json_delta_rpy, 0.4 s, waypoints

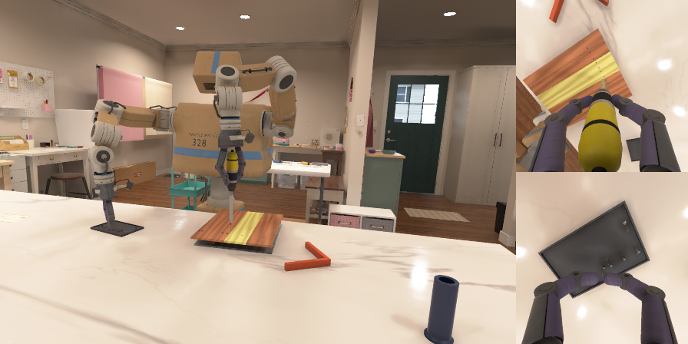R 471 -217 22, -6 6 -100, 68 74 0, 5, tips 0 -12 129, 0 9 129. L 462 203 210, -2 5 -100, 91 -42 -4, 25, tips 0 22 145, 0 -20 146. Base. Camera 1327 492 378, -96 -23 -16, -24 97 4

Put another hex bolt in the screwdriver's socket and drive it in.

{"right": {"position": {"x": 1.0, "y": -2.2, "z": 0.5}, "rotation": {"roll": 0.4, "pitch": 0.7, "yaw": -5.5}, "grip": 0.05, "thumb": {"thumb_x": 0.0, "thumb_y": 0.1, "thumb_z": 0.8}, "index": {"index_x": 0.0, "index_y": 1.6, "index_z": 1.6}}, "left": {"position": {"x": -0.1, "y": 0.1, "z": 1.0}, "grip": 0.08, "thumb": {"thumb_x": 0.0, "thumb_y": -21.3, "thumb_z": -9.0}, "index": {"index_x": 0.0, "index_y": 34.7, "index_z": -18.7}}}
